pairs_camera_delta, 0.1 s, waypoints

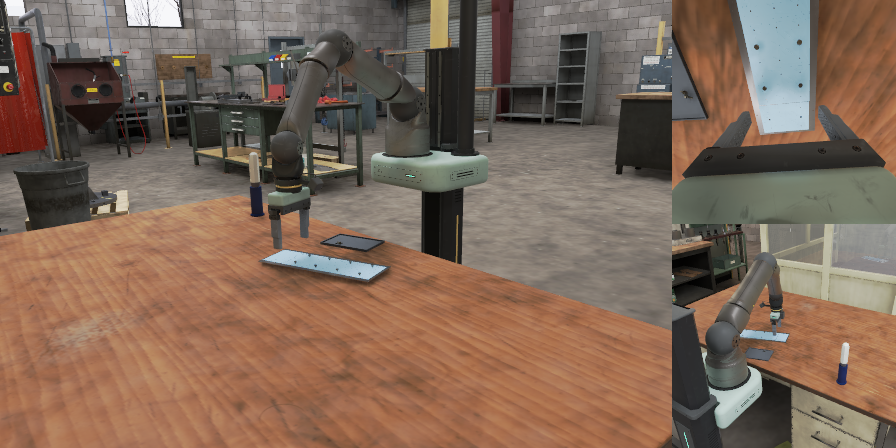R -110 35 1381, 3 97 26, -54 23 -81, 98. Base. Camera 1209, -3 -97 -26

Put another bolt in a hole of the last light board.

position x=+6 y=-13 z=+3 rotation rx=+0.2 ry=+4.0 rz=+1.1 | base forward=+0 left=+0 turn_left=+0.0
